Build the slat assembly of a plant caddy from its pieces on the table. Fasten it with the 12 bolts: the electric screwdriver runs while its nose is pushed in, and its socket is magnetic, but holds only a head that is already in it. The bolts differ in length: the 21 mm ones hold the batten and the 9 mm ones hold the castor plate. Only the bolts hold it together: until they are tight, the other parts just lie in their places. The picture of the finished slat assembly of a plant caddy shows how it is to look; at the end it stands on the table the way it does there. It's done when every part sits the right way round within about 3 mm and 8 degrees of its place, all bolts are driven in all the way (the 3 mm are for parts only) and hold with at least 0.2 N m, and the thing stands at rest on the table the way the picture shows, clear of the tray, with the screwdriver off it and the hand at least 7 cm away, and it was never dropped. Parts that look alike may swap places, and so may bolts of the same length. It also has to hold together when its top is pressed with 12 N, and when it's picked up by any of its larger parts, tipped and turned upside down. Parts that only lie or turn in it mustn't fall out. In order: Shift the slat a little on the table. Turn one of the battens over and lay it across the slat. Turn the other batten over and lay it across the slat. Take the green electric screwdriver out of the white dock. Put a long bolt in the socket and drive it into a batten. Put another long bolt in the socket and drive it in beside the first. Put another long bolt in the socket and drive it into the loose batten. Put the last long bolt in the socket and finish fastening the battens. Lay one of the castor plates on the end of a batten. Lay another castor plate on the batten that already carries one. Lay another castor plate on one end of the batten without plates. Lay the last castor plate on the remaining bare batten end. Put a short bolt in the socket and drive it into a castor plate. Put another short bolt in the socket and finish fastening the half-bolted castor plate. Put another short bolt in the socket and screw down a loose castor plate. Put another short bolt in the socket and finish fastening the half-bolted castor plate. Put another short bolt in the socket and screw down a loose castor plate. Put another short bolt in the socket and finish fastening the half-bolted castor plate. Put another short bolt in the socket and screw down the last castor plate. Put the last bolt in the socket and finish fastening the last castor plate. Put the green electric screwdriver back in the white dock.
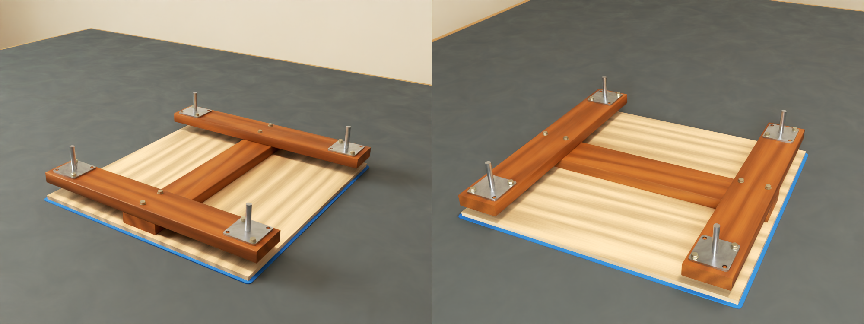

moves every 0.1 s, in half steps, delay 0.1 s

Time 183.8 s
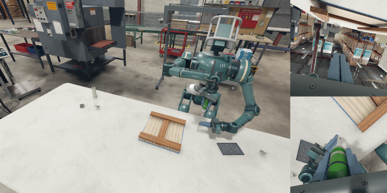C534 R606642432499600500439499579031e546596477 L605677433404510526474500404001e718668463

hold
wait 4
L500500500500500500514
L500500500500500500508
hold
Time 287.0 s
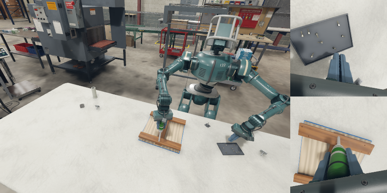C534 R533665407499600498401499483031e538609482 L652691409463592512413462532002e736630442

L458480523534456525500
R498512500 L458480523534456525500
L458480523534458525500
L458482521536460523500
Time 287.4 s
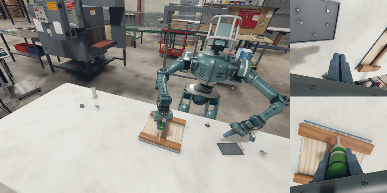C534 R533665407499600498401499483031e538609482 L643686414442579518419443490002e738633444

L458484521540462522500
L458484523544466522500
R500512500 L460484523546468520500
L460486523546470520500
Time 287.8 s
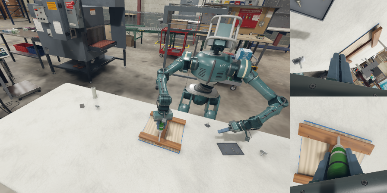C534 R533666407499600498401499483031e538609482 L633682420423559524439443446002e737638447

L460486523546472520500e495522510
R498512500 L460488521548472520500
L460490521551476518500
L462490521555482519500
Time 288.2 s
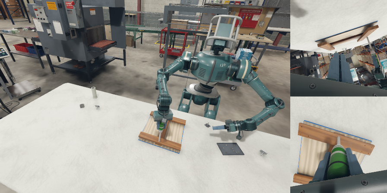C534 R533666407499600498401499483031e538609482 L625679425412540526458459419002e736644449

L462490521555486519500
L462492521555486519500
R500512500 L466492519549488516500
L473494514539490513500
